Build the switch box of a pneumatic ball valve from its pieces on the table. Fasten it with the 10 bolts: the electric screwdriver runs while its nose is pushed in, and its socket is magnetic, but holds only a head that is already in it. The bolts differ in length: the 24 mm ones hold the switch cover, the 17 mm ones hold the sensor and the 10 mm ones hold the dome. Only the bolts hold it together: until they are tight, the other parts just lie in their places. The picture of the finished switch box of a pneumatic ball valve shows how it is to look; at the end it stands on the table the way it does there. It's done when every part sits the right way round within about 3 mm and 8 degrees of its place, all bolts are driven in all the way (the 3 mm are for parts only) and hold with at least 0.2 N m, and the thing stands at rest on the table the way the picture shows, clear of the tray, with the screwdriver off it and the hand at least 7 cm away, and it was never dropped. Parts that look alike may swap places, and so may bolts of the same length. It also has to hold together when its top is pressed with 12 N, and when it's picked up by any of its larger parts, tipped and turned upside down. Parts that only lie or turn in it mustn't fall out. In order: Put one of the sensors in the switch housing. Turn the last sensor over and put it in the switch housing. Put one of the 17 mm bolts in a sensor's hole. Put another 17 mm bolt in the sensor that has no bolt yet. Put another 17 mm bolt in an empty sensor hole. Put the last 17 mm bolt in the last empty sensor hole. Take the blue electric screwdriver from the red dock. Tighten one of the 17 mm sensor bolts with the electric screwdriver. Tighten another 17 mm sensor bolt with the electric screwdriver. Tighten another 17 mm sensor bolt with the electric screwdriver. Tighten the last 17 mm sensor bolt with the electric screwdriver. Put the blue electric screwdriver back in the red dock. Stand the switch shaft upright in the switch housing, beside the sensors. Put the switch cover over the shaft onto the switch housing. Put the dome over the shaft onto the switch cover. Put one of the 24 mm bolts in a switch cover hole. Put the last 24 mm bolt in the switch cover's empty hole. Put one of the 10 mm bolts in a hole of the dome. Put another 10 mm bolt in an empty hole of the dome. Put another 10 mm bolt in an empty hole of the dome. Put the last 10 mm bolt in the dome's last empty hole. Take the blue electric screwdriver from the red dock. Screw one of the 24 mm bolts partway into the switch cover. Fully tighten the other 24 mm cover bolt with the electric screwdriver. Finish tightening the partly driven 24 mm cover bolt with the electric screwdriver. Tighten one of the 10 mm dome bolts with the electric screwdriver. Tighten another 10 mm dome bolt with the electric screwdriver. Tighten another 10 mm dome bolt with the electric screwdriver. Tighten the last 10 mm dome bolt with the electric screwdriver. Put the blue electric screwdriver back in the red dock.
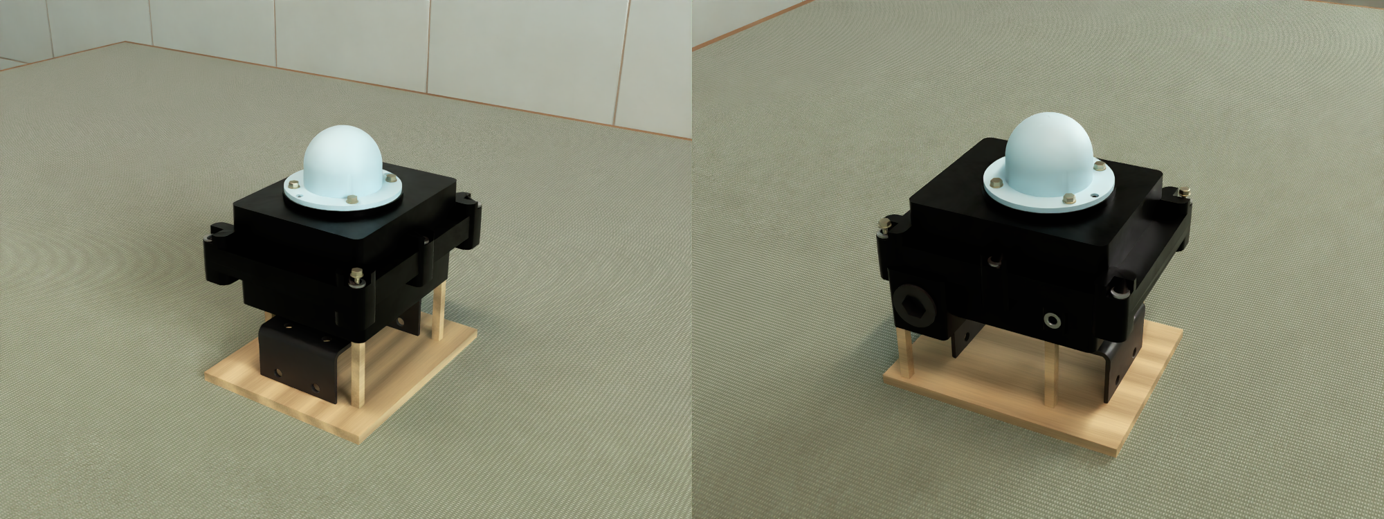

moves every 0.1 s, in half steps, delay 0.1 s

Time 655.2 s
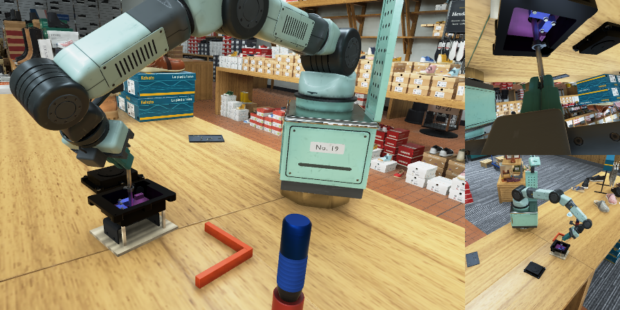C518 R451552400515567573402500520005e500479404

R502500504500500500500
hold
R500500503
R499500502
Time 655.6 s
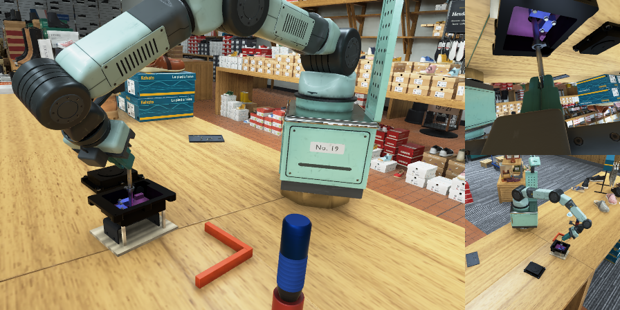C518 R451552401515567573402500520005e501478404

hold
R497500500
hold
R498502499
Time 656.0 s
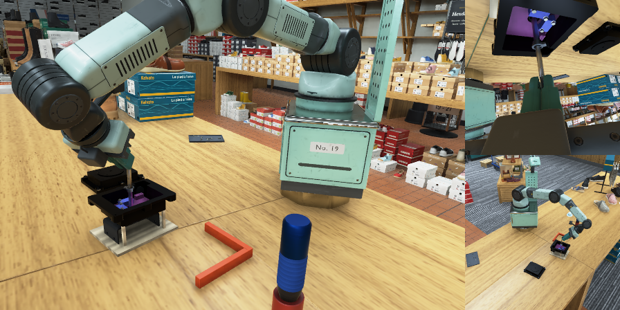C518 R451552401515567573402500520005e500479404

R498502499
R498502499
R500502497
hold
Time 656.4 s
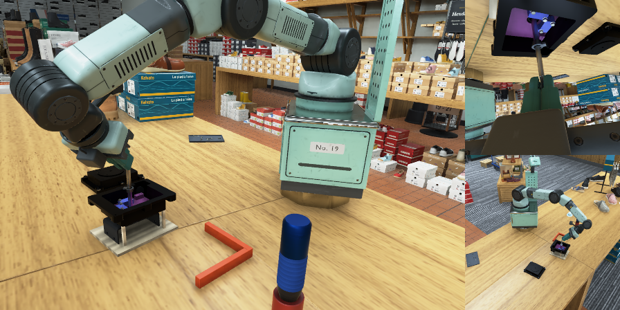C518 R451553401515567573402500520005e500480404

R501500496
hold
R501502498
R503502500
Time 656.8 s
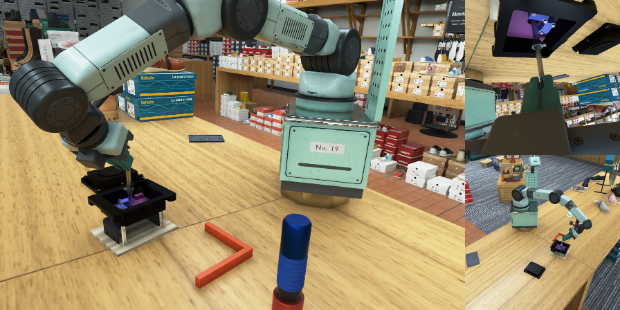C518 R451553400515567573402500520005e500480404

hold
R503500500
hold
R502502501
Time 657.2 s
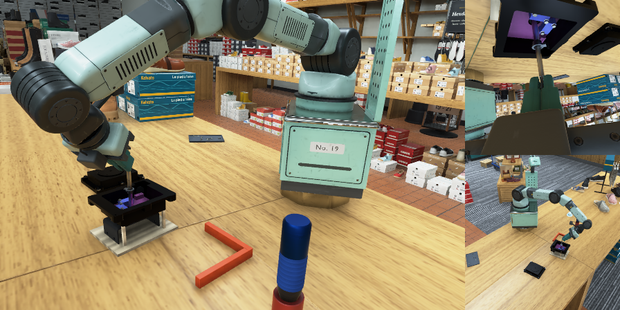C518 R451553400515567573402500520005e500480404

R502502504
hold
hold
R500500503
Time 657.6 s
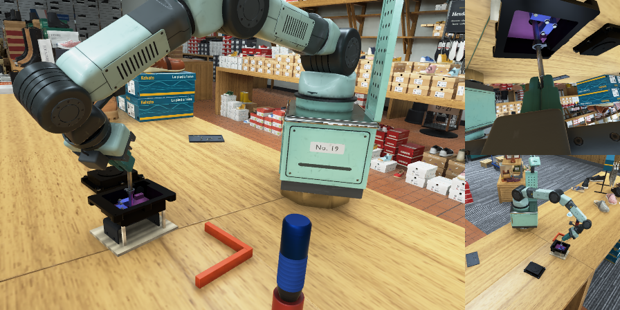C518 R452554401515567573402500520005e500479404

hold
R498500503
hold
R497500500
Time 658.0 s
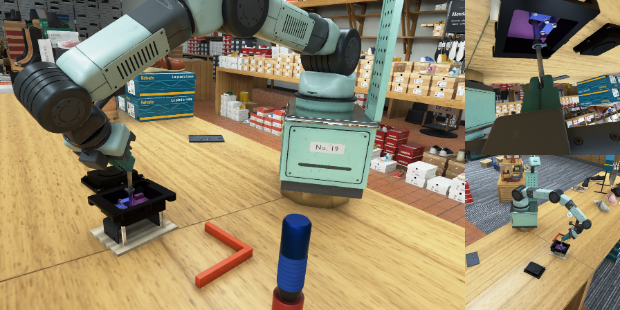C518 R452554401515567573402500520005e500479404

R497502500
R497502500
hold
R498500499
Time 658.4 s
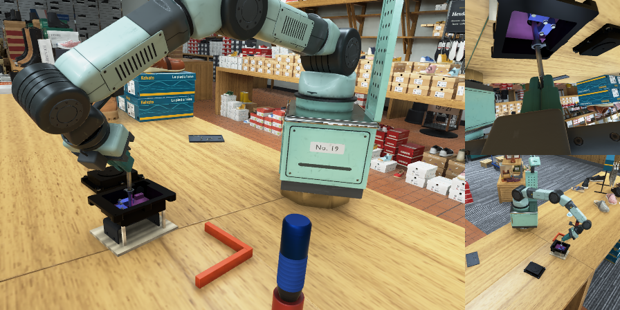C518 R451554401515567573402500520005e500480404

R500500497
hold
R501500498
R501502498
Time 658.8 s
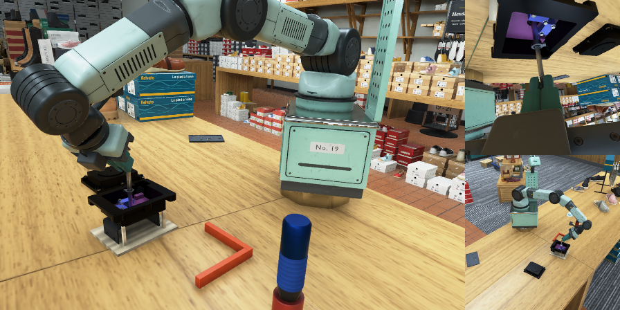C518 R451554401515567573402500520005e500480404

hold
hold
R501500498
hold
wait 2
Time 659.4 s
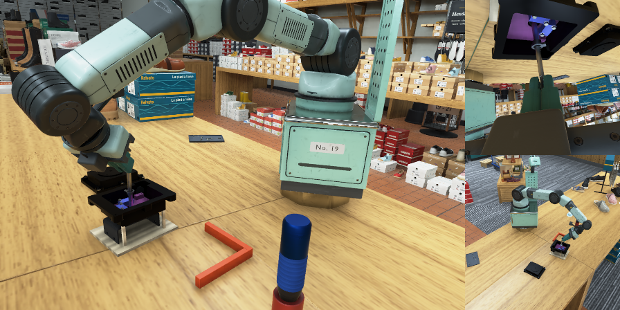C518 R451554401515567573402500520005e500480404

Re481496521
hold
hold
hold
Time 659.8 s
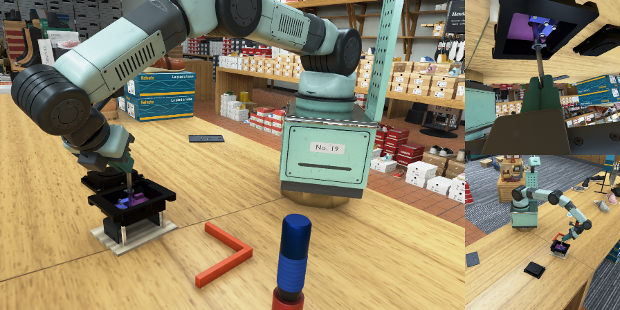C518 R451554401515567573402500520005e498480406

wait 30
R500502500500498500500
R500506500500496500500
R500510500500494500500
R500512500500492500500
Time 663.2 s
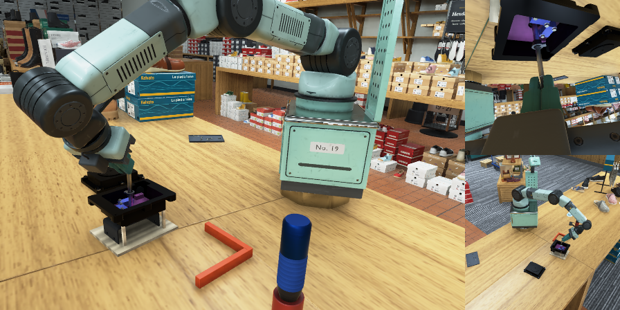C518 R451555401513567573402500518005e498480406

R500514500500490500500
R500516500500488500500
R500516500500490500500
R500516500500492500500
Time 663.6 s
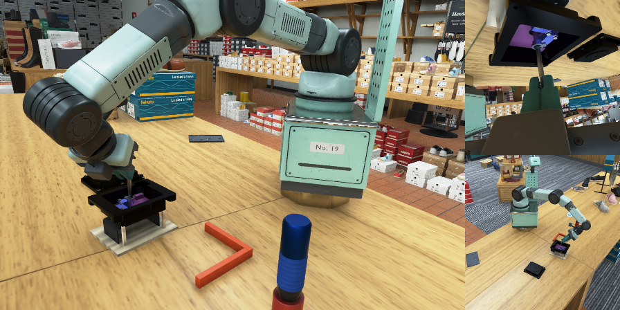C518 R451558401508567574401500510005e499479405

R500512500500494500500
R500510500500496500500
R500508500
R500506500
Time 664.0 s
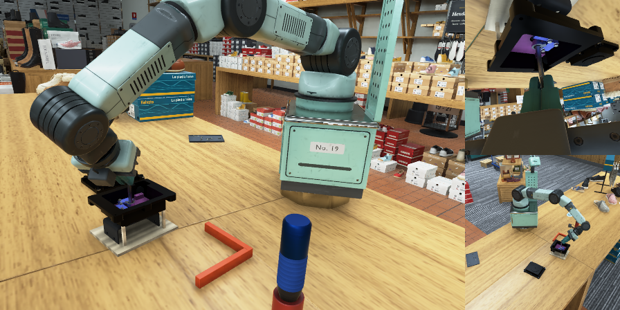C518 R451561401505567574400500507005e500480405

R500504500
hold
R501502498
hold
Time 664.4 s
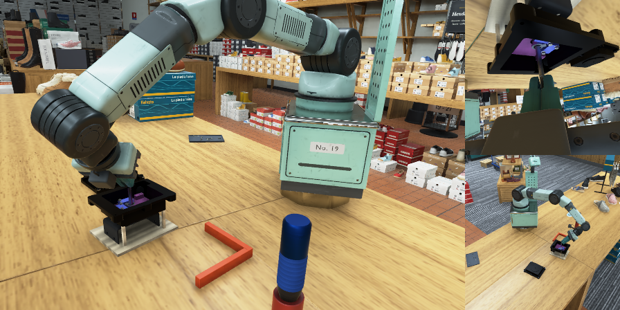C518 R451562401505567574400500507005e499480404

R500500500
hold
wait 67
R500500500500500500515
hold
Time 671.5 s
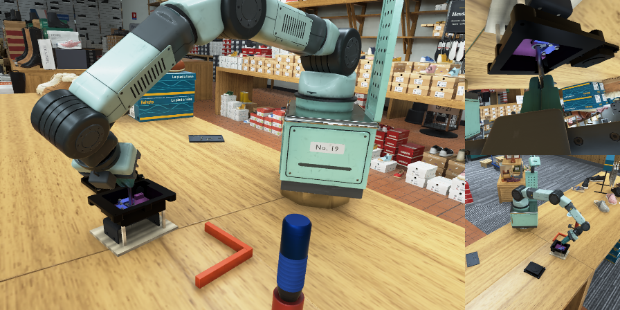C518 R451562401505567574400500507005e499480404

hold
hold
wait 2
R501500498
R501498496
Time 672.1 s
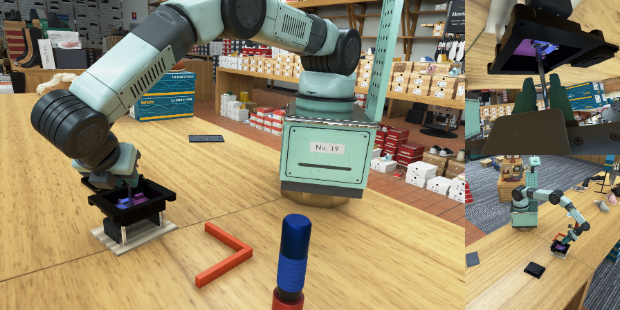C518 R451562401505567574400500507020e499480404

R500494490
R499490487
R499486484497498500504
R497486483490498500500
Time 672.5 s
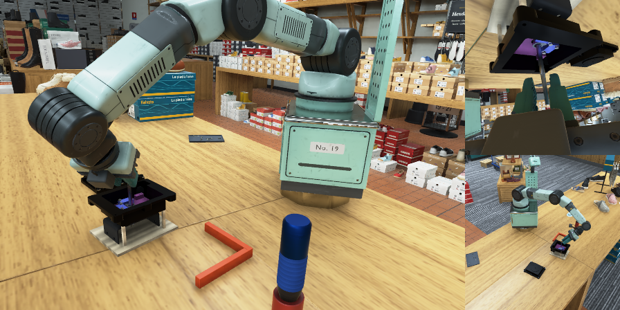C518 R451561399505567574400500507020e500481404

R499486484484498501500
R499488494477500501500
R500488500469498502500
R499488504466498503500
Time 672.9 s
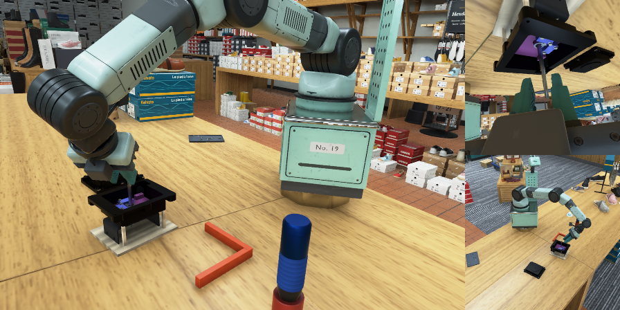C518 R451558396504574567400500505024e500474406

R501490506464498502500
R500490507464498502504
R500490507464498502503
R501488506464498502500
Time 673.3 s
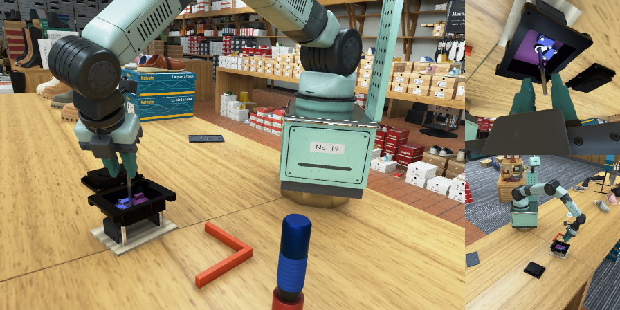C518 R451556397502589546400500504024e500457416

R501488506464498502500
R501488506464498502500
R501488506466498500503
R501486506468498500500
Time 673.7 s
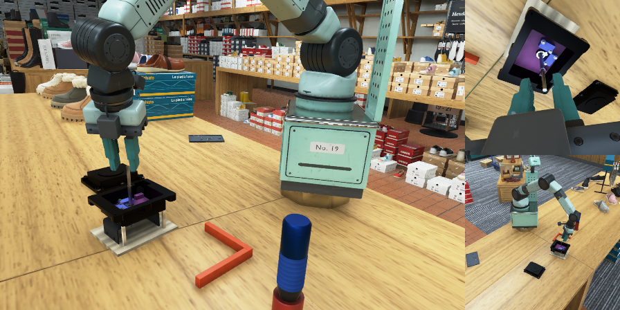C518 R451554398500597525400499502027e499446428

R499488504474498501500
R500494503483498500500
R500496503488500499500
hold
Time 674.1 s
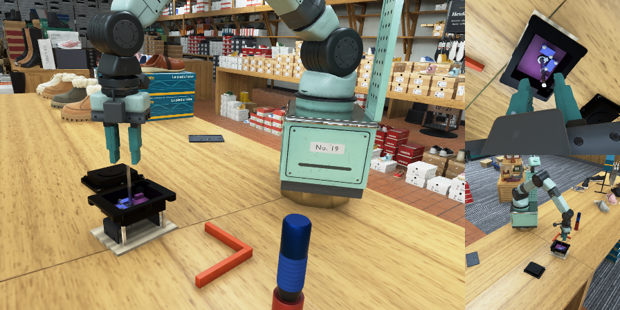C518 R451552400499600503400499501030e499440438

hold
hold
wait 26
R499502502
R500506503
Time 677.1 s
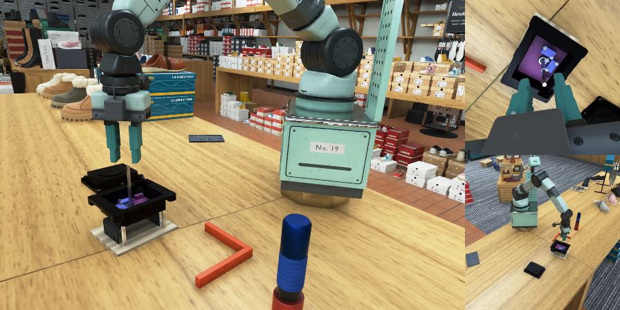C518 R451551400500600501400500501030e499439440

R501508506
R500510507
R499512509
R500514507
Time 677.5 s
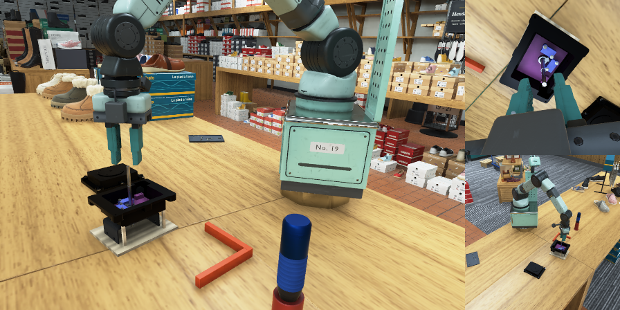C518 R451553401500600501400500501030e498440440

R499512504
R499510502
R499510502
R500510500
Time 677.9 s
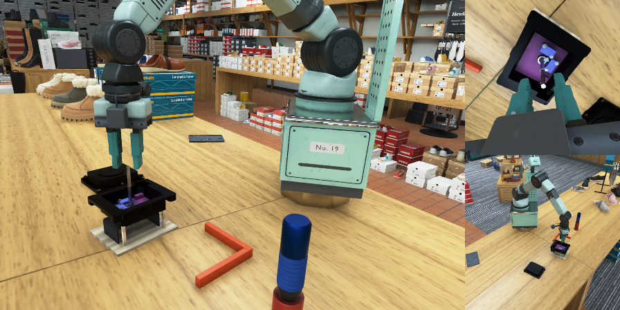C518 R451555402500600501400500501030e497441440

R500508500
R501506498
R500504500
hold
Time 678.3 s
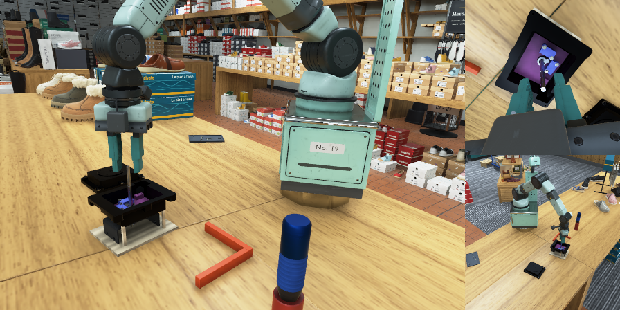C518 R451557402500600501400500501030e496442440

R500502500
R500502500500500500497
R500500500500500500508
hold
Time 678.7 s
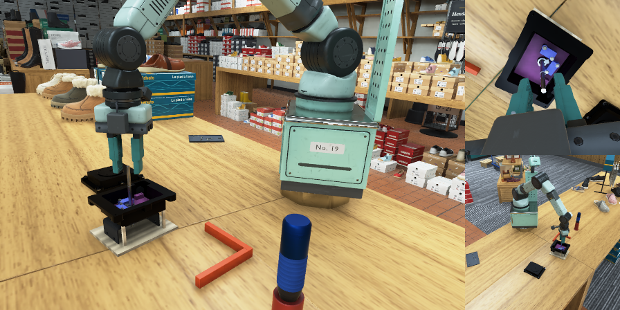C518 R451558402500600501400500501030e496442439

R500500500500500500497
hold
hold
hold
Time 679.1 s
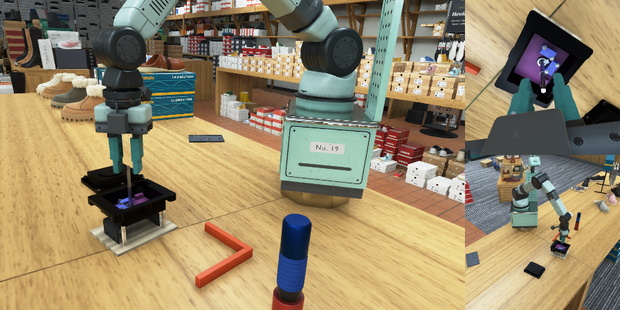C518 R451558402500600501400500501024e496442439

R500500500500500500497
hold
R500500500500500500497
hold
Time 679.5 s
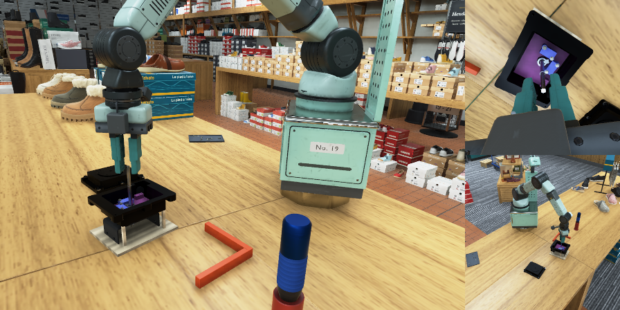C518 R451558402500600501400500501018e496442439

R500500500500500500497
hold
R500500500500500500497
hold
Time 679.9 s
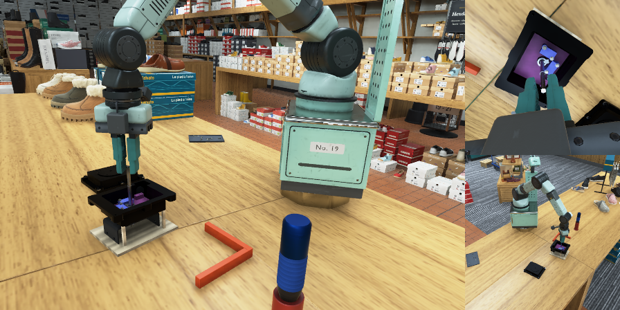C518 R451558402500600501400500501012e496442439

R500500500500500500497
hold
R500500500500500500497
hold
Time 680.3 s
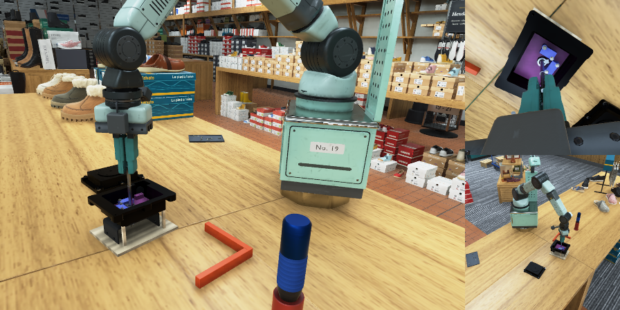C518 R451558402500600501400500501005e496442439

hold
R500500500500502500500
R500498500500506500500
R500498500500512500508
R500500500500520500500
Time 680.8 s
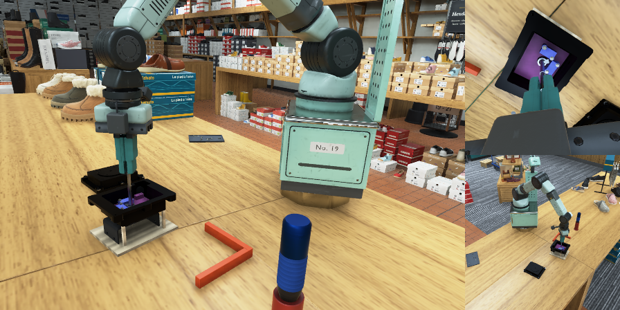C518 R451558402500600501400500502005e496442439

R501500498500528500500
R501498498500534500500
R500498500500538500500
R500500500500538500500
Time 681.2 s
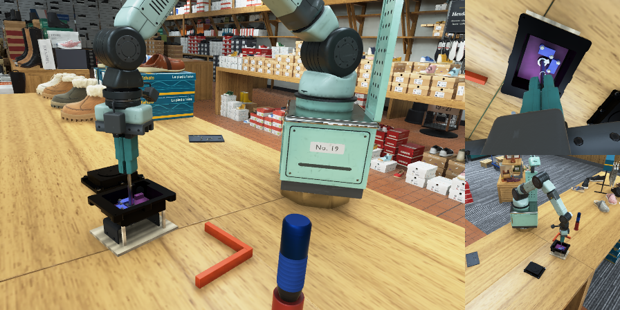C518 R451557402500600501403500522005e497442438

R500500500500538500500
R500500500500538500500
R500500500500534500500
R500500500500530500500
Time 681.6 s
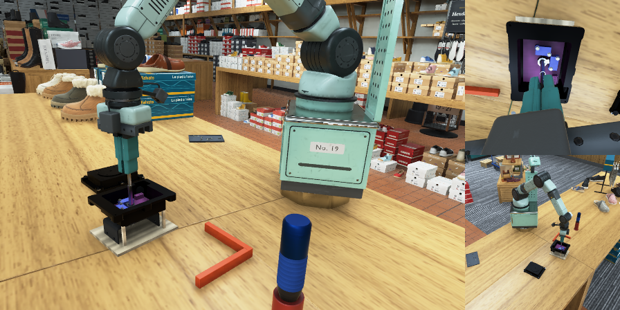C518 R451557402500600501413500549005e499441435

R499500502500524500500
R500500500500516500500
R500498500500510500525
hold
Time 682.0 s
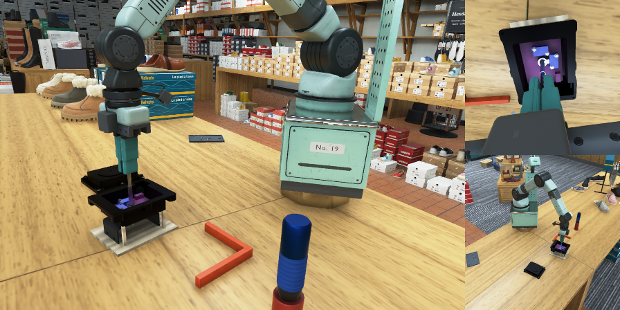C518 R451558402500600501423500564005e500441434

R500500500
hold
hold
hold
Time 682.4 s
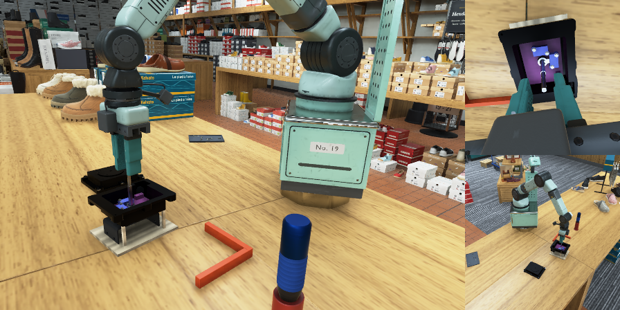C518 R451557402500600501424500565030e500441434

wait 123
R500498500
R500494500
R500488500
R500484500500500500509
R502482501
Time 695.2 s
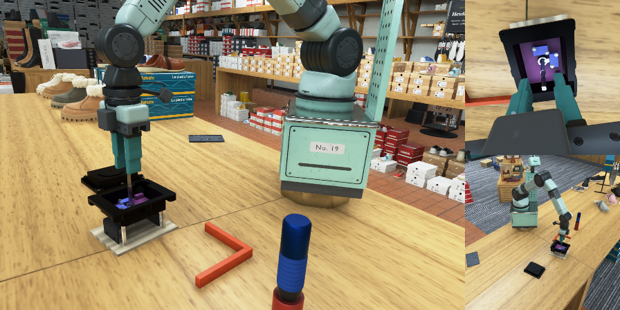C518 R451556402500600501424500565030e500441434

R505482503500500500526
R505484506500502500500
R507490507500502500522
R509494509500502500500
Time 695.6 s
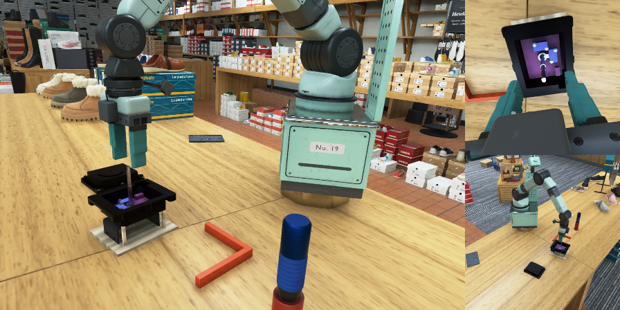C518 R452552402500600500424500565056e502438435

R507496510500502500518
R507498510500502500500
R507500507500502500506
R507500505
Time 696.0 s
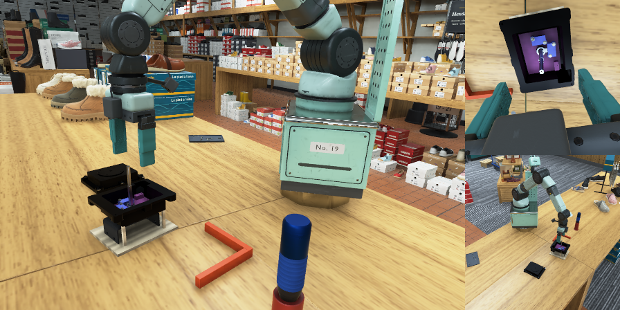C518 R454552404500600500425500566088e503436436

R504500505
hold
hold
hold
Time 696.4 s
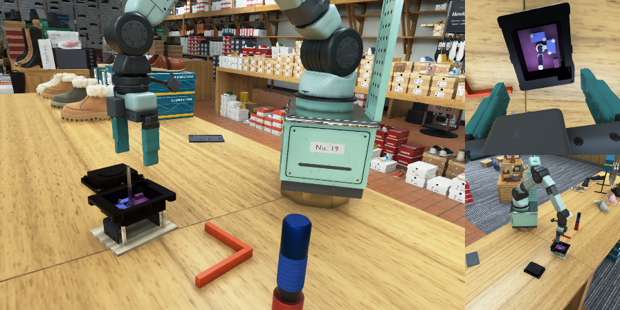C518 R454552405500600500426500567094e504436437

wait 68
R494496508
R486494517
R470494532
R456494548
R445496564500502500500
